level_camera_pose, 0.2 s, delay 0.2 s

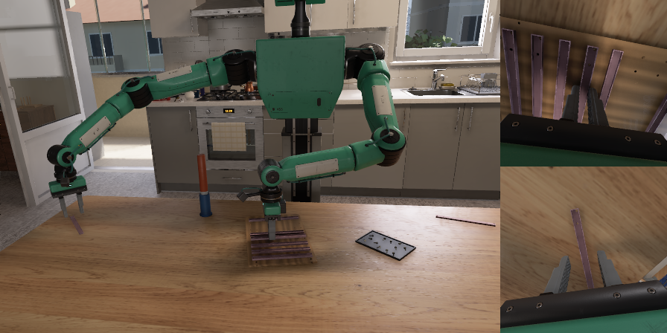R -653 544 1191, 0 100 0, -82 0 -57, 42. L 46 578 1038, 0 100 0, -4 0 100, 13. Base. Camera 606, -1 32 95, 100 4 0
R337636548500600500418500443042 L511645510500600500496500600013 B500500500

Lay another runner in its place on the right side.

R337645548500600500418500442030 L511646509500600500496500600011
